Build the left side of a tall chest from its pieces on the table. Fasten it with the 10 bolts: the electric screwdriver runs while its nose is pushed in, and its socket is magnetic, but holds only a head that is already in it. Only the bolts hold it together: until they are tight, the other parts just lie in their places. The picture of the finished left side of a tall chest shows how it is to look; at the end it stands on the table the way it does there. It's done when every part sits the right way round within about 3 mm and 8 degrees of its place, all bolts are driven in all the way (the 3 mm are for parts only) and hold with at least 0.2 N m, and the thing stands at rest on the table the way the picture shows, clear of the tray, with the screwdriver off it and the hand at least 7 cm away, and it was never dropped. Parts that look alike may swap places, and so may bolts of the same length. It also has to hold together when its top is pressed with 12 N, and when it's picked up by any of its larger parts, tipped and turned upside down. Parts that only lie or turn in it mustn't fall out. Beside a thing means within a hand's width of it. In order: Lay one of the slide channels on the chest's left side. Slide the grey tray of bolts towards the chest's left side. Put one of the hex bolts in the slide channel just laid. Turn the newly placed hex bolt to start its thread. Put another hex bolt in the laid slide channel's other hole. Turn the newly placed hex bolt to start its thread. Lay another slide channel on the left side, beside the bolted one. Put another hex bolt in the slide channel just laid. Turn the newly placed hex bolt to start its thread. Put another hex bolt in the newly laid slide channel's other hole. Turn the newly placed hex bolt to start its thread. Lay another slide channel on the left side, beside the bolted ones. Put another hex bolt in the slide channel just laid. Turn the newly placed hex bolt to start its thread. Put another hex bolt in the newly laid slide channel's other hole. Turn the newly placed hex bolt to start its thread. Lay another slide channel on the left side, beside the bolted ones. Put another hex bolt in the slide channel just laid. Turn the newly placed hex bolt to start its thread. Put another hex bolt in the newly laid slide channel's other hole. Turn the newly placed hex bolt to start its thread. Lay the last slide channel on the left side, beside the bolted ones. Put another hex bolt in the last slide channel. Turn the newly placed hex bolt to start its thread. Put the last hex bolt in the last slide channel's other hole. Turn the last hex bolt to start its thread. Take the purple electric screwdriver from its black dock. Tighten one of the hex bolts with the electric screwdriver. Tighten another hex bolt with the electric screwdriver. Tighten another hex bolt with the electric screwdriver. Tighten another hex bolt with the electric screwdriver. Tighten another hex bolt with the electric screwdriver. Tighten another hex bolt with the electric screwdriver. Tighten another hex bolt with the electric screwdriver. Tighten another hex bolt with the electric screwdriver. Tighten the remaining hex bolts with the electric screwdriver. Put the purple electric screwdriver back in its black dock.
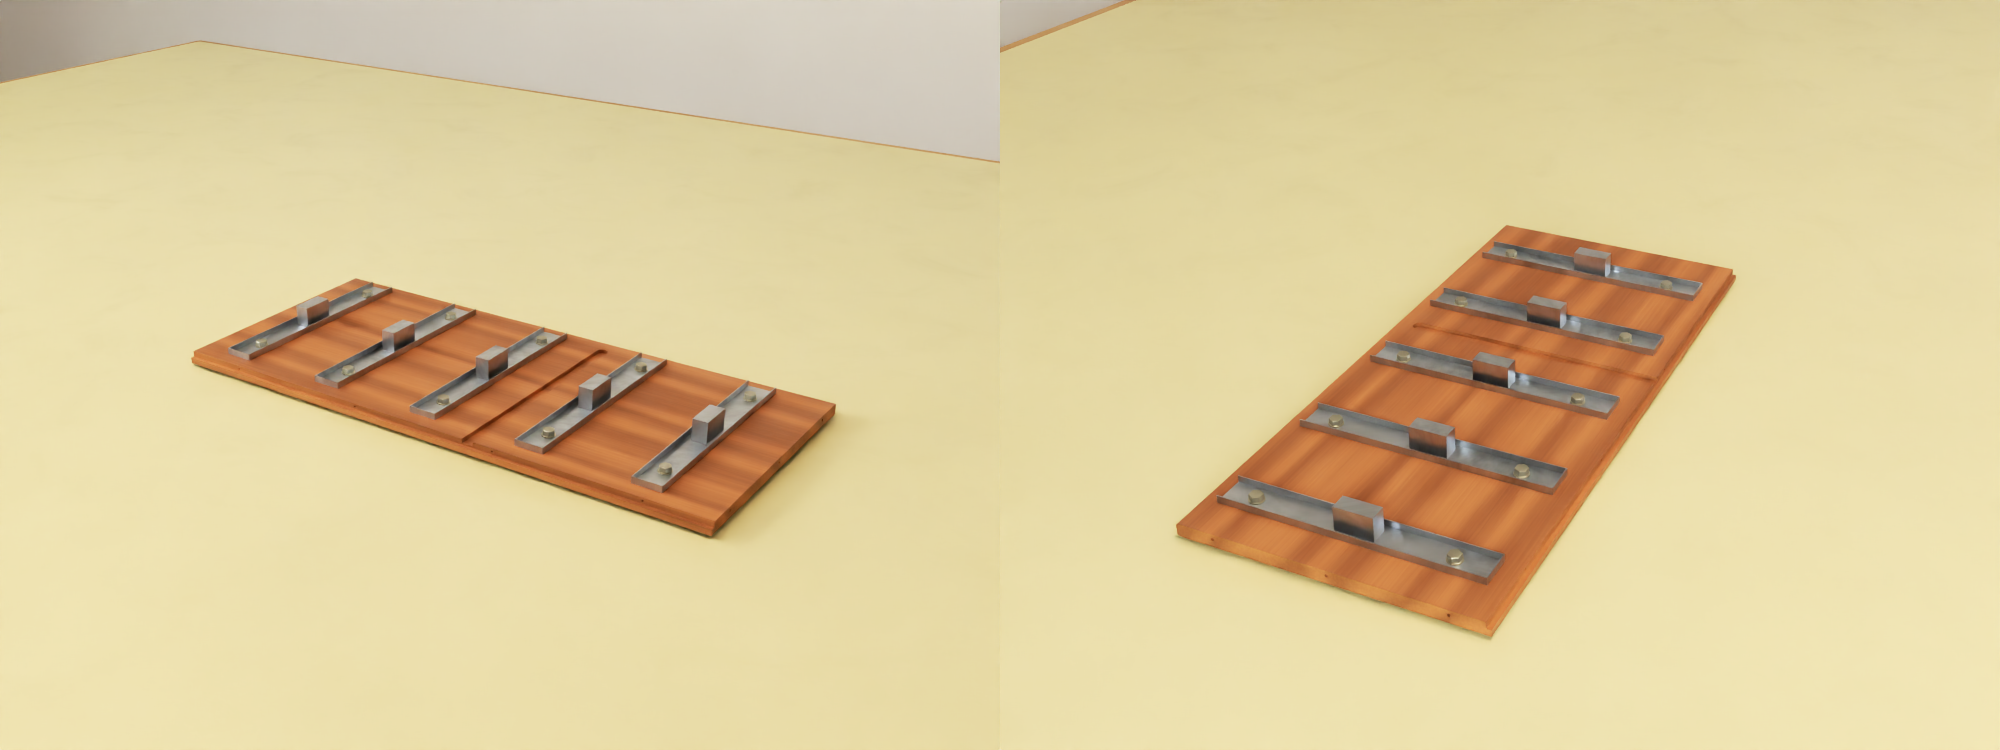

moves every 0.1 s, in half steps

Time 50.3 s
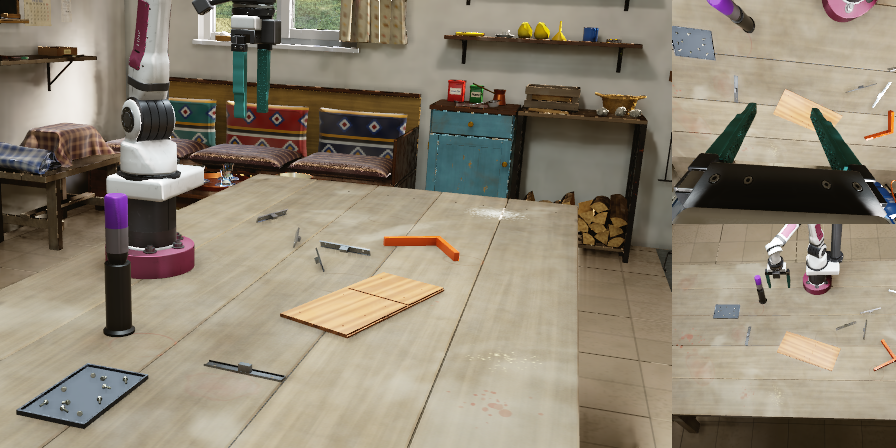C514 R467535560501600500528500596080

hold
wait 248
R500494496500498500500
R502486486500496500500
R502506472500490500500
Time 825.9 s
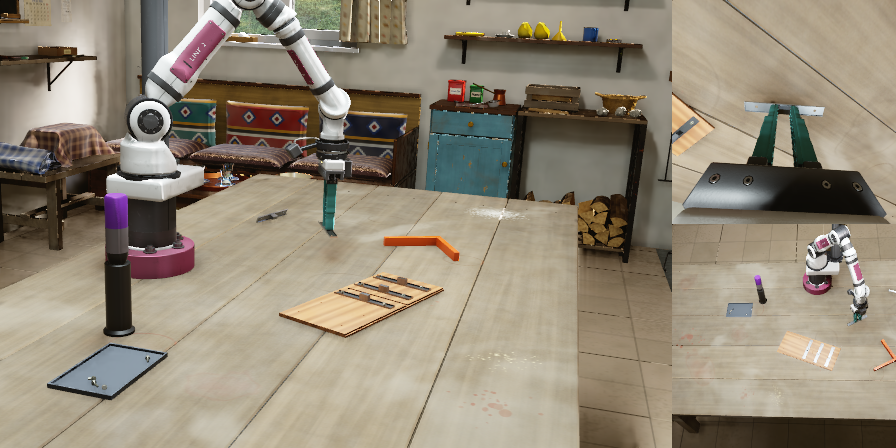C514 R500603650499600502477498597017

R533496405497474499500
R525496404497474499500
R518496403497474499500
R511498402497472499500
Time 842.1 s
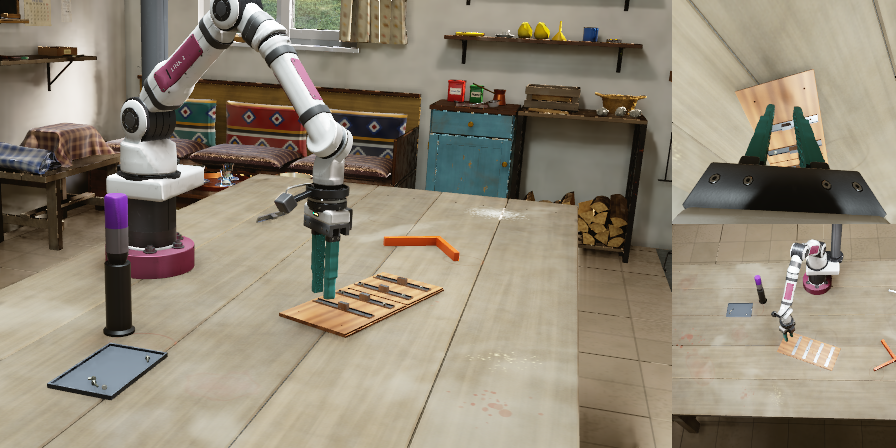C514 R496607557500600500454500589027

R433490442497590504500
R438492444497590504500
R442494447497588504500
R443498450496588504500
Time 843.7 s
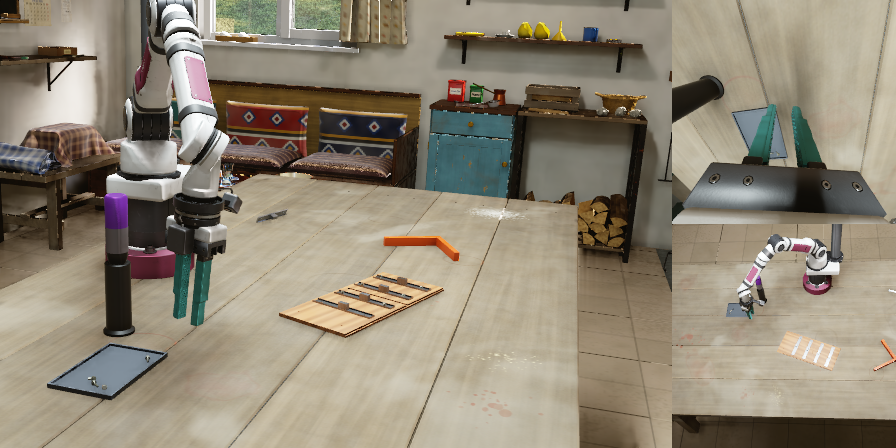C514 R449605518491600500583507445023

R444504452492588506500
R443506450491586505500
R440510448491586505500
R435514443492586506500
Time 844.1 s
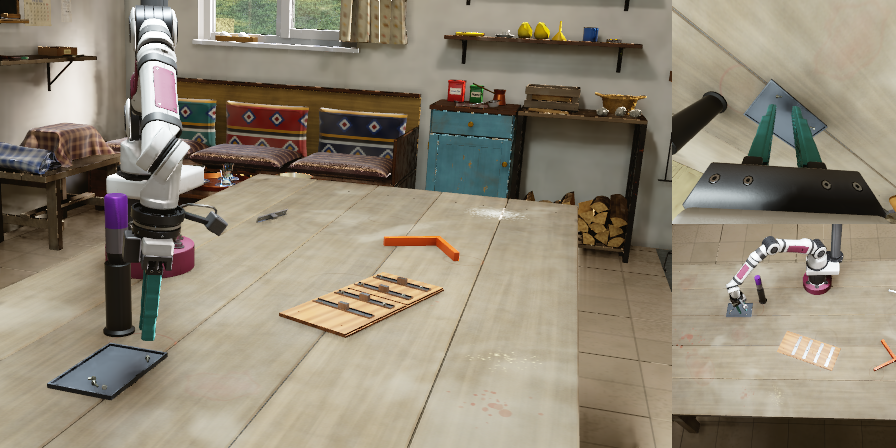C514 R435607506489599503523505403023

R435516443492578506500
R440520448492568506500
R455526460494552505500
R472532476495536503500
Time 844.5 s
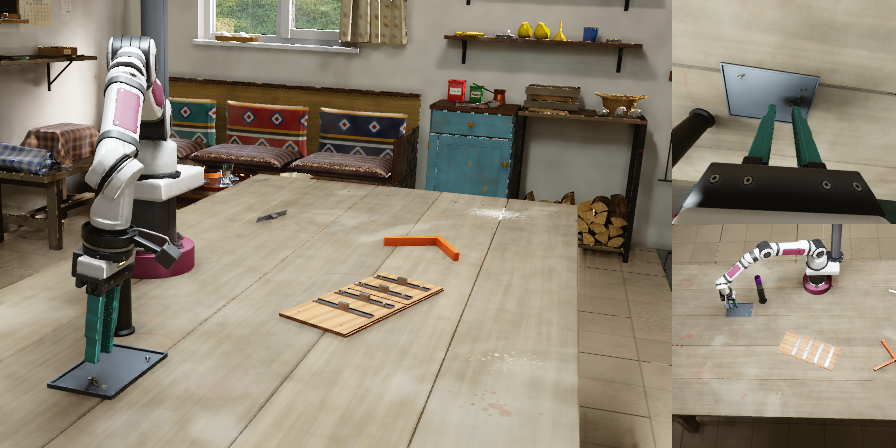C514 R423610496487599505475502403023

R487522487495518503500
hold
hold
hold
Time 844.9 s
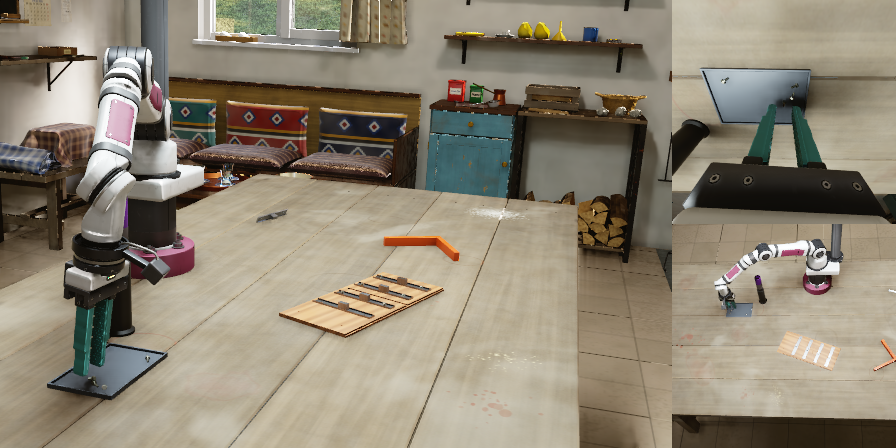C514 R421614494487599505463499407023

hold
hold
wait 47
R500502500500500500495
R500506500
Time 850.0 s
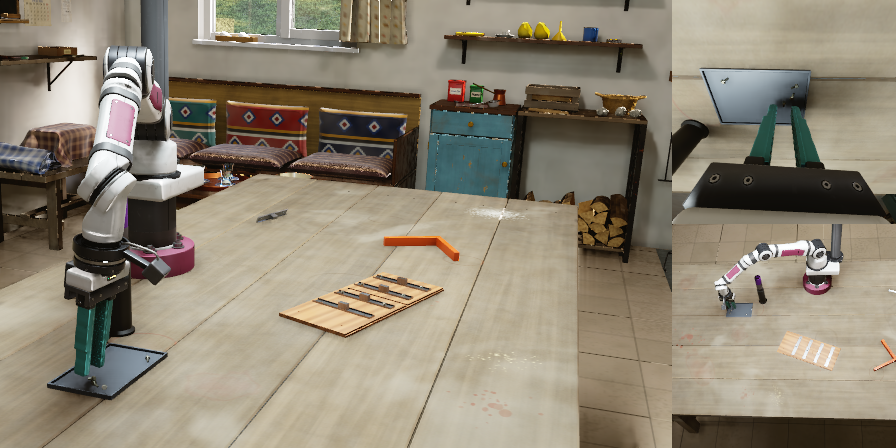C514 R421614494486599504464499407018

R499510503500502500495
R499510503500502500495
R500508500500500500495
R500508500
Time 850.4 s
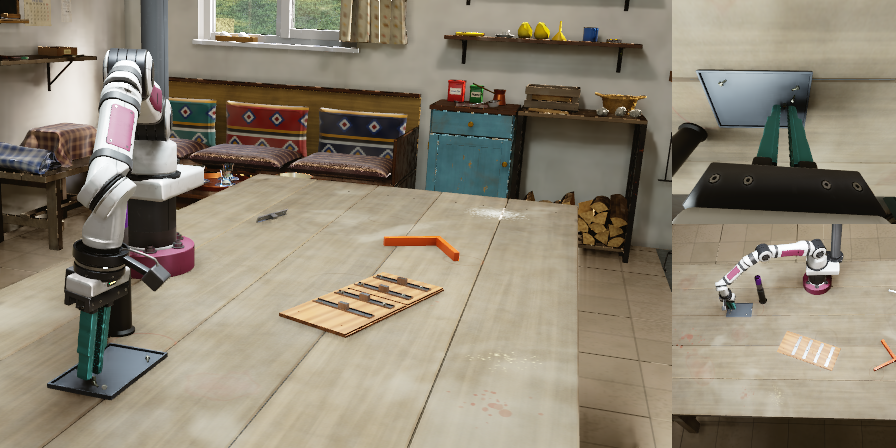C514 R421616494486599505463499407010

R500508500
R502506499
R502504499
R500504500
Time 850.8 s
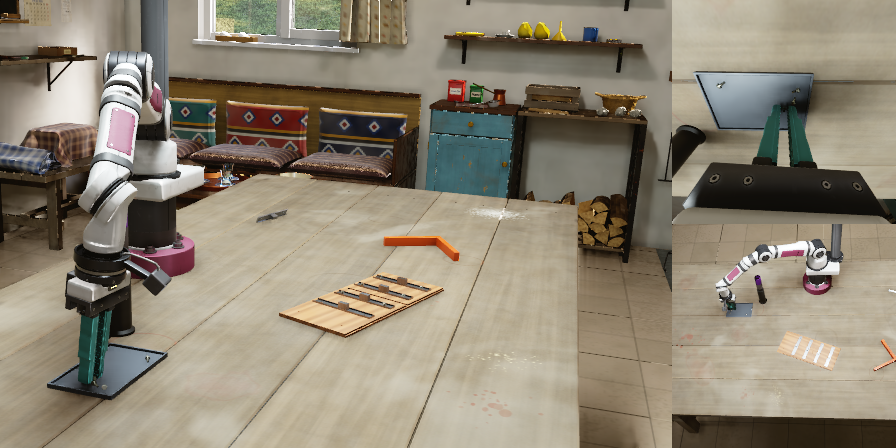C514 R421617494486599504463499407010

R500506500
R500500500
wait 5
R500500500500500500497
hold
hold
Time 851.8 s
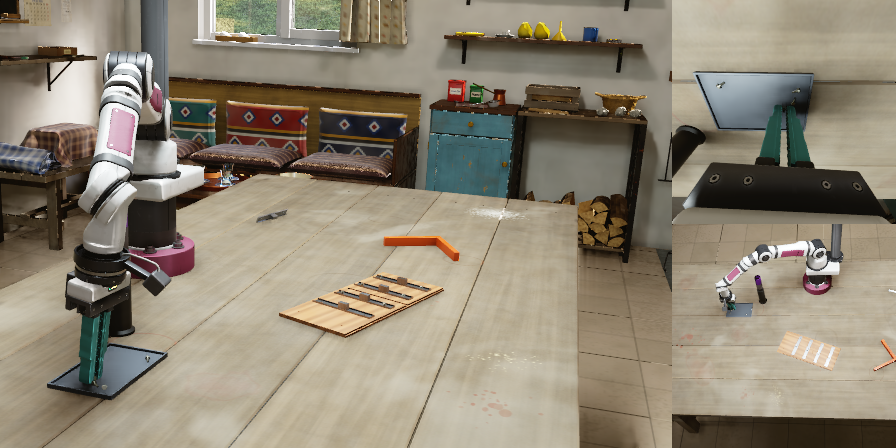C514 R421618494486599504463499407006

R500500500500500500497
hold
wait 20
R501500506
R504500512
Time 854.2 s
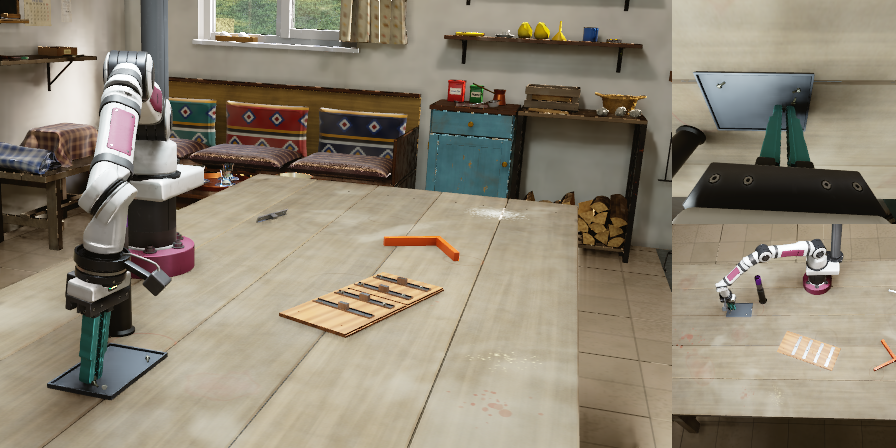C514 R421618495486599504463499407006

R505500513
R504500512
R502500508
R501500502500500500504
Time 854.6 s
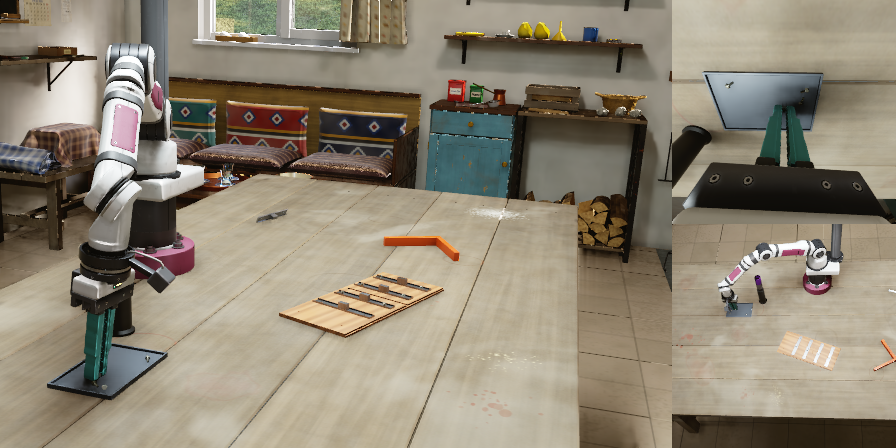C514 R422618497486599504463499407006

hold
hold
hold
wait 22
R502494499
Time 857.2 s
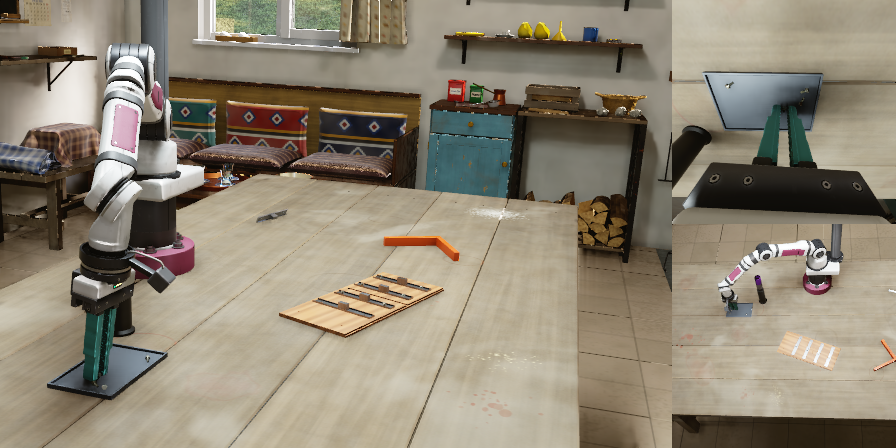C514 R422618497486599504463499407010

R504482500
R508480498502500499513
R512488496501502497500
R512496496
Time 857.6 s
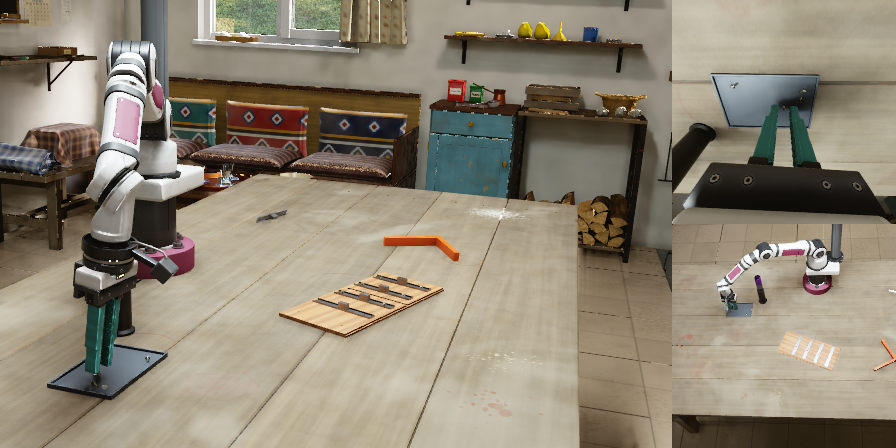C514 R423614496487599505463500407022

R506500499500500500500
hold
R500500500
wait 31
R500500500500500500487
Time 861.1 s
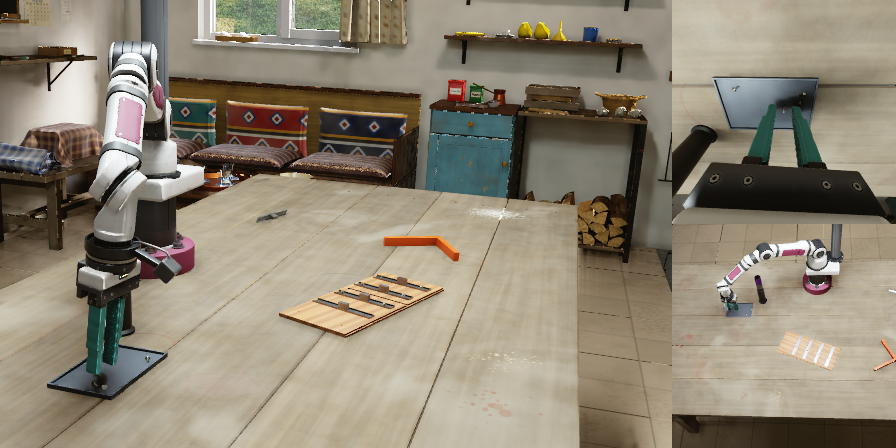C514 R424614496487599505463500407023

R500502500500502500500
R500504500500506500500
R500506500500508500500
R501506497500506500500
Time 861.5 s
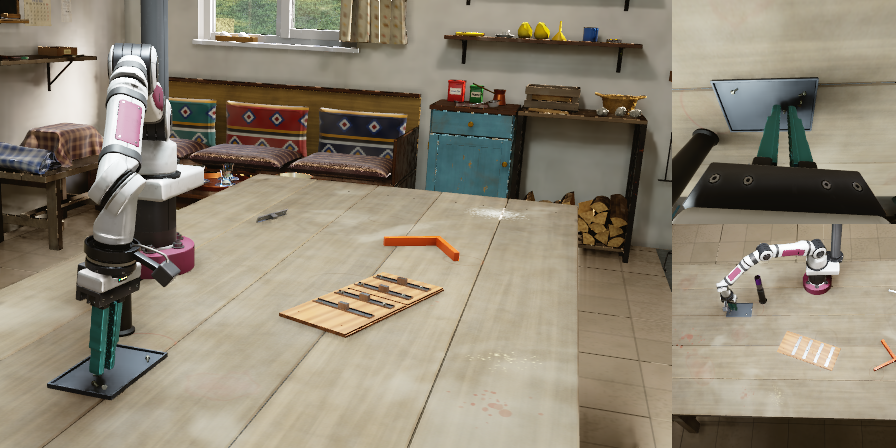C514 R424615496488599505459500409010

R501508497500504500500
R499510498
R500508500
R500506500
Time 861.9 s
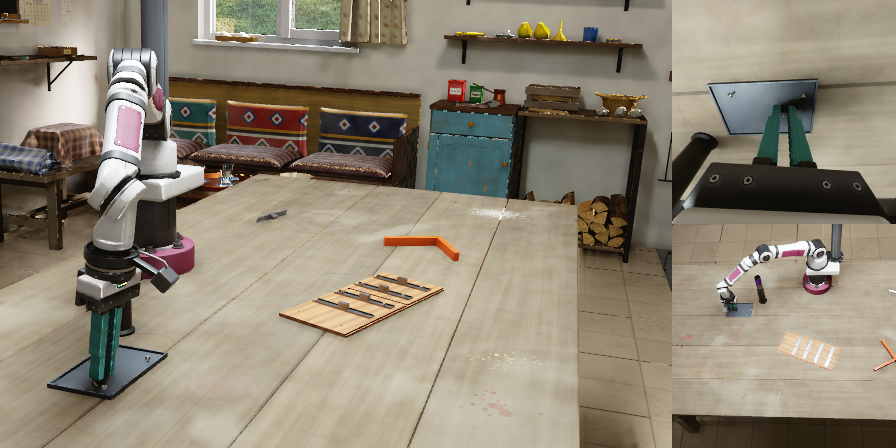C514 R424617496488599505458500409010

R500504500
R500504500
R501504502
R500504500
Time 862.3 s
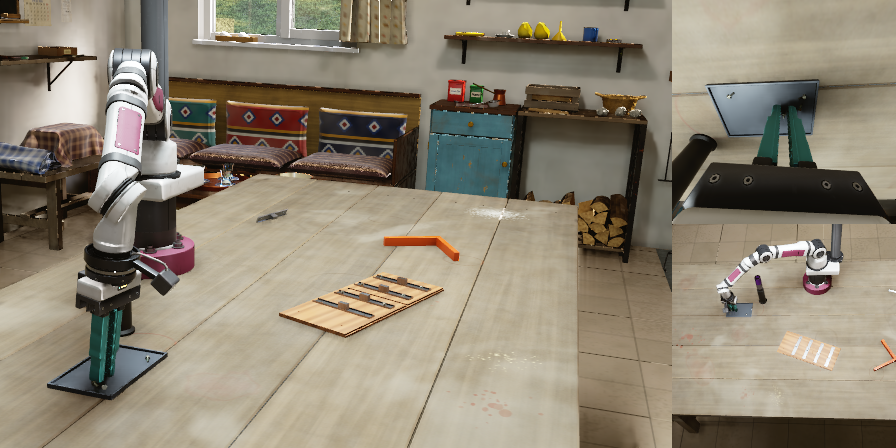C514 R424618496488599505458500409010

R500500500
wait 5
R500500500500500500490
hold
hold
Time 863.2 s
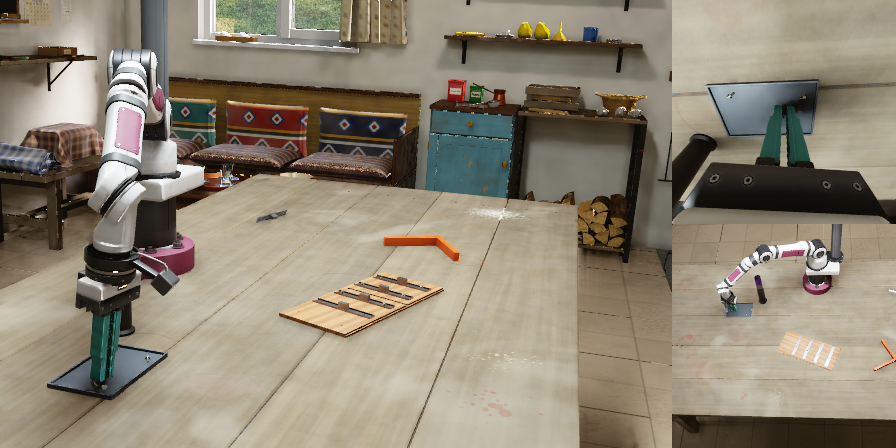C514 R424618496488599505458500409006

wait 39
R500498500
R500488500499498489500
R500478500497496477500
R501480502495492460500
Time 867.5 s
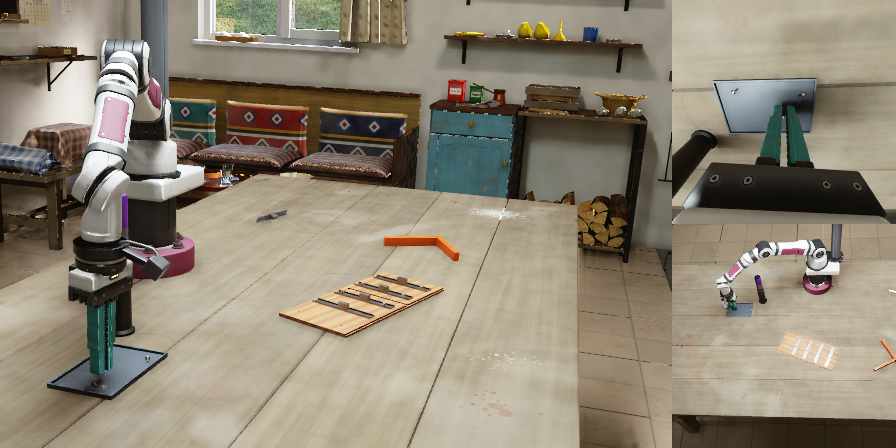C514 R424615496500600503460503408006

R499486503493486443500
R498490501490486436500
R496492497486486433500
R495494498484486432500
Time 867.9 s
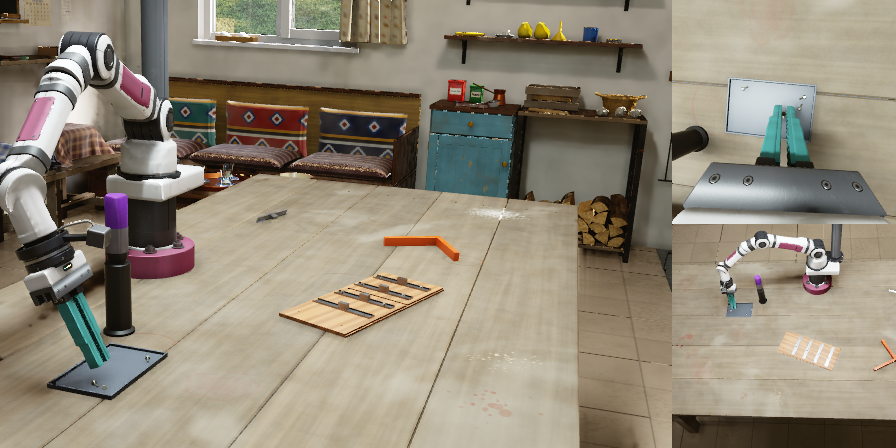C514 R424613496545589498474511404006

R495494498480488429500
R492496497478488430500
R490498498476490431500
R493500499478494439500
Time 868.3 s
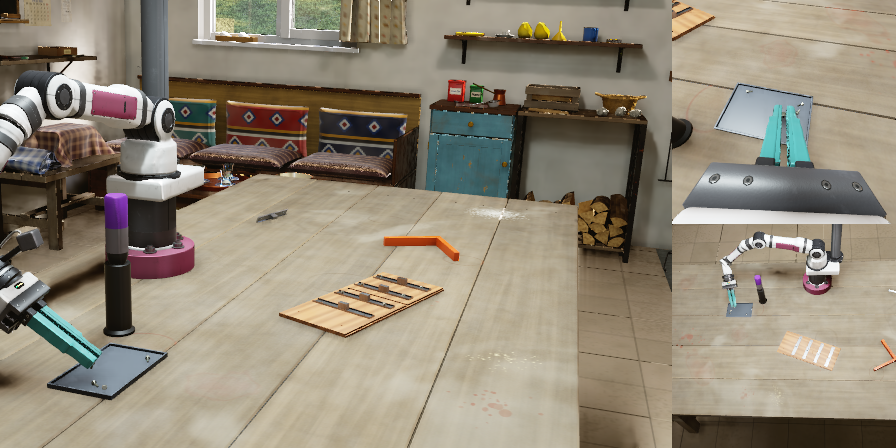C514 R422612496583555491487504401006

R495504498483496453500
R497506499488498472500
hold
hold
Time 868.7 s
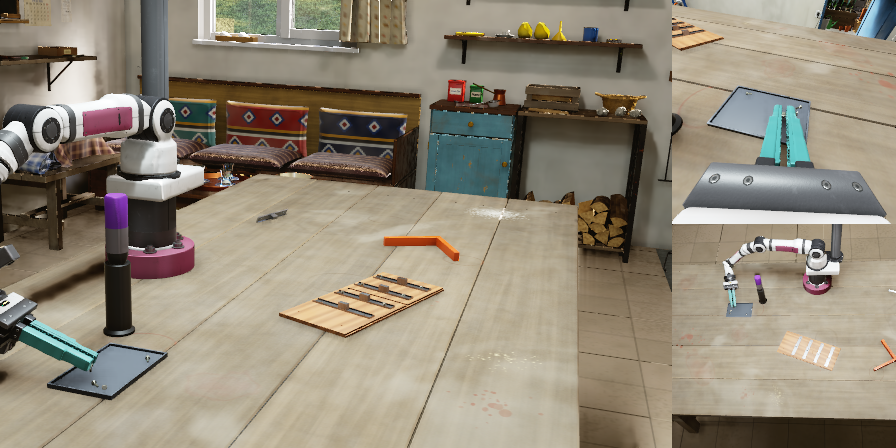C514 R422613495591540489488499401006

hold
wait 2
R500502500
R500504500
R500506500
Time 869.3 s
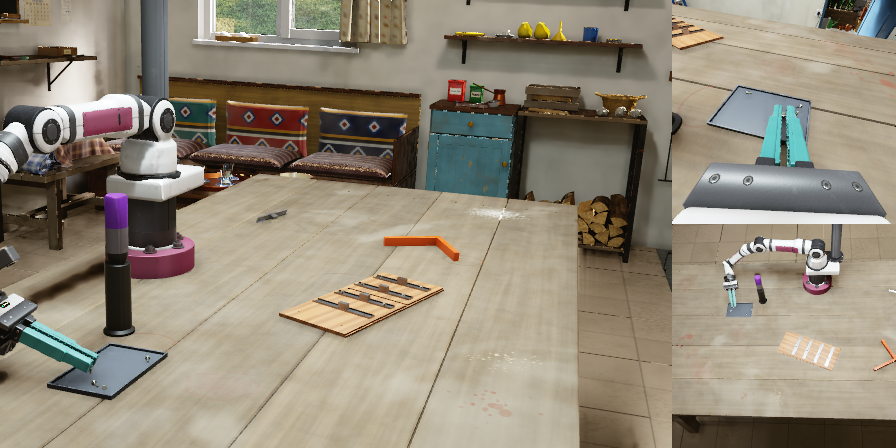C514 R422613495591540489488500401006

R500506500
R500504500
R500504500
R500504500
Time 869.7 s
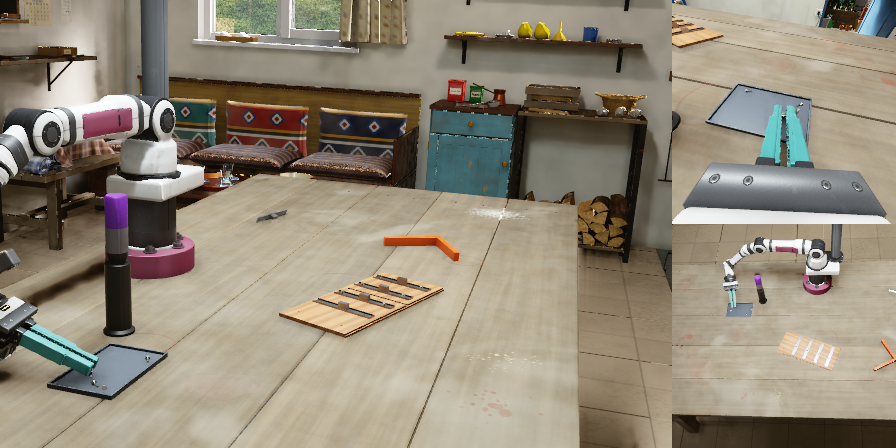C514 R422614495591540489488500401006

R500504500
R500504500
R500506500
R500500500
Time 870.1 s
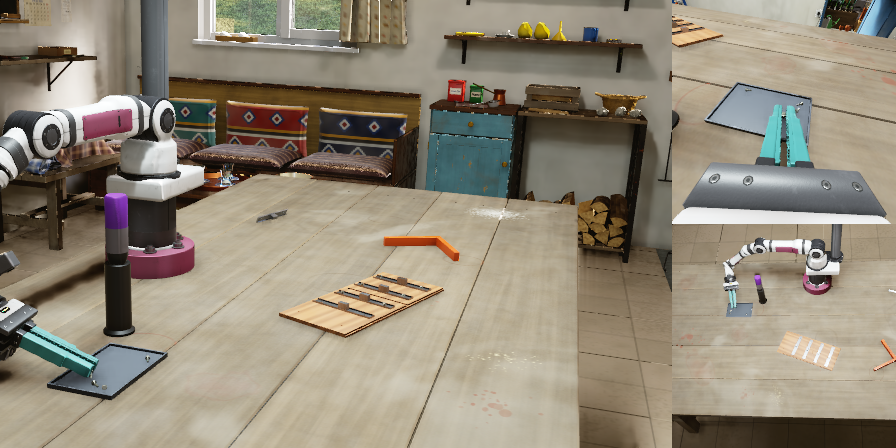C514 R422615495591540489488500401006

hold
hold
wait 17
R500500500500500500520
hold
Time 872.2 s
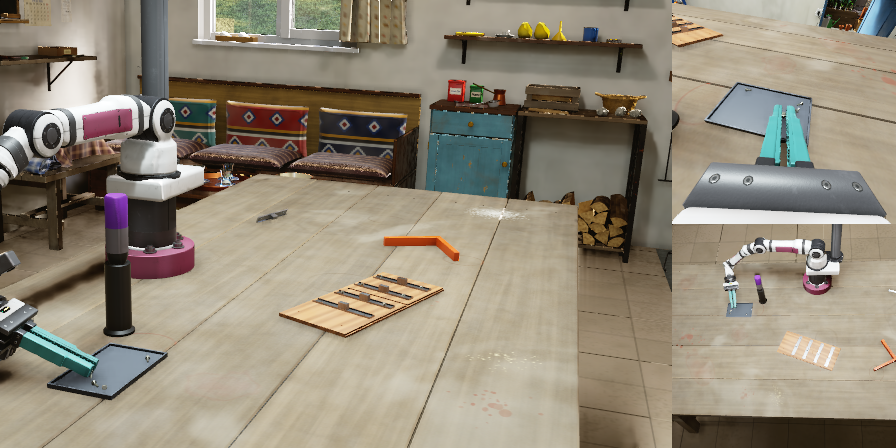C514 R422615495591540489488500401006

hold
hold
R498498501496496509500
R499498503487492522500
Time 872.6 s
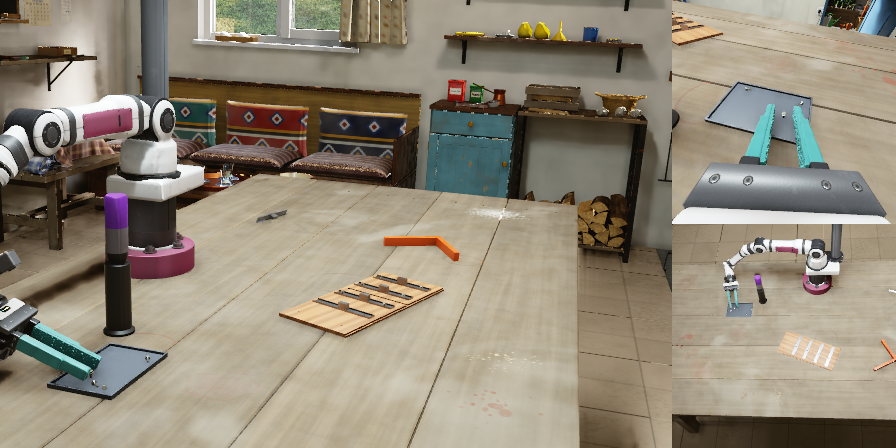C514 R422615496590542490489498401026

R501498502477484539500
R500496500469474554500
R500498500466466562500
R497498499468458565500
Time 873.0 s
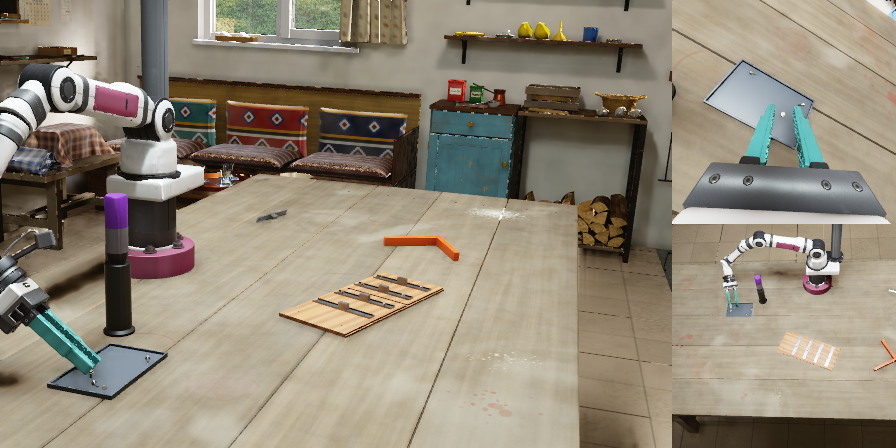C514 R422614496571570491512476404026

R497498499474452567500
R498500501479450569500
R498502501484450566500
R497500499491450558500
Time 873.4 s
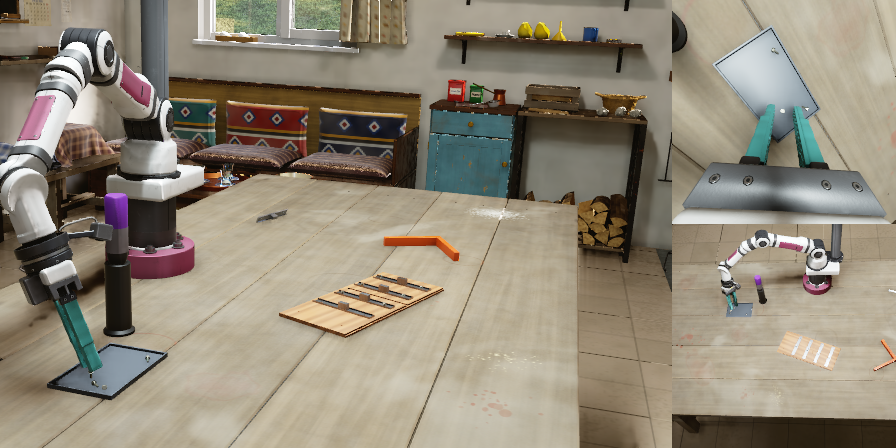C514 R421614496530595496557478421026

R497500499497456551500
R497500499500466540500
R499500498502478526500
R500502500502492513500
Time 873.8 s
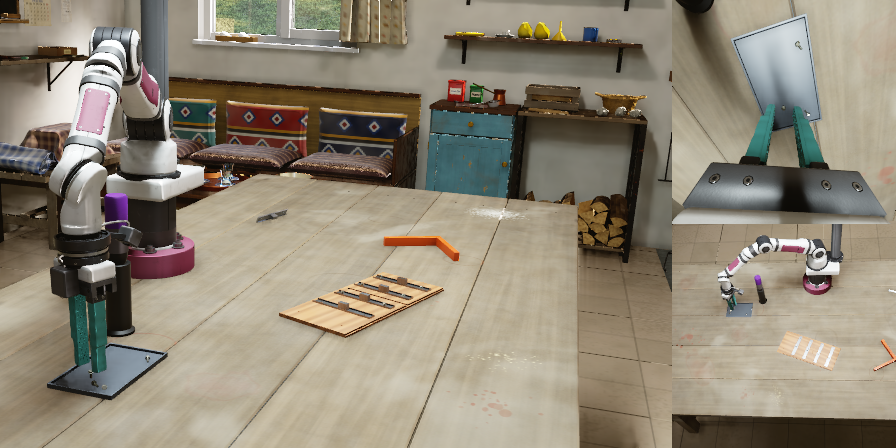C514 R420614495502600499580498440026

hold
hold
hold
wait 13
R500500500500500500488
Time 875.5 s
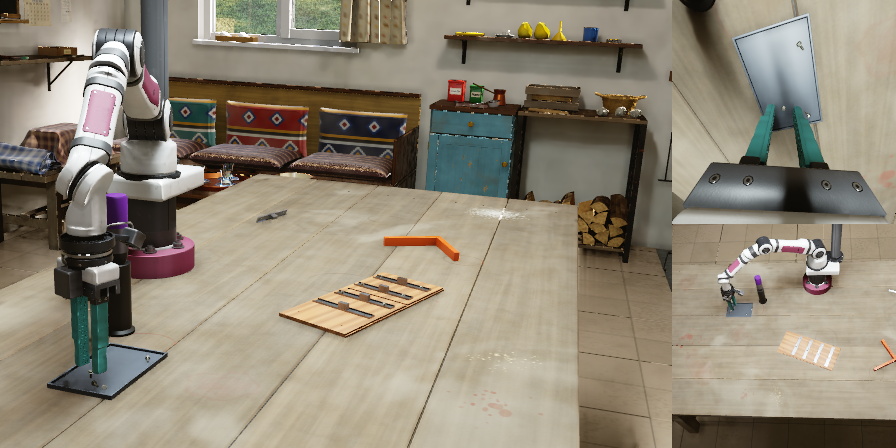C514 R420614495500600499580500440026

R498502501
R498504501
R500506500
R500506500
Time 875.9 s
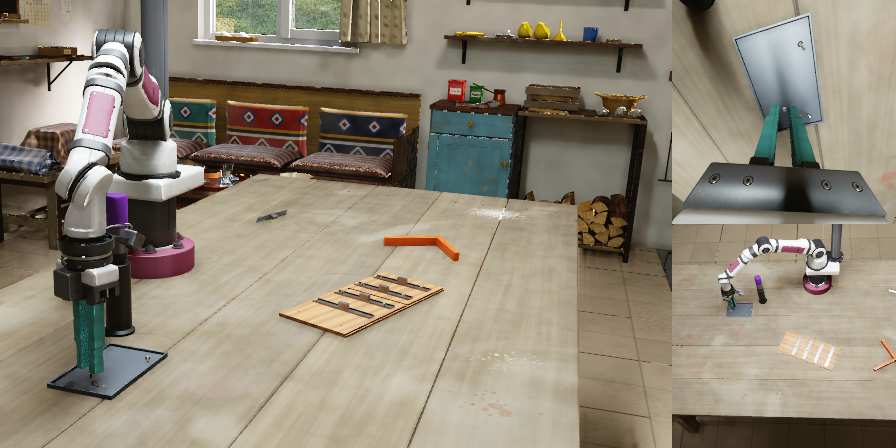C514 R420615495500600499580500440014

hold
hold
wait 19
R500500500500500500486
hold
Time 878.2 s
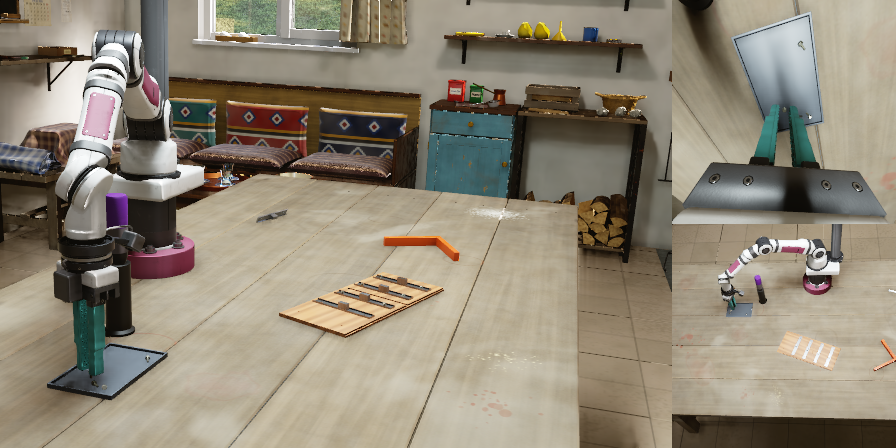C514 R420615495500600499580500440014

hold
hold
hold
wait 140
R506486504500494500500
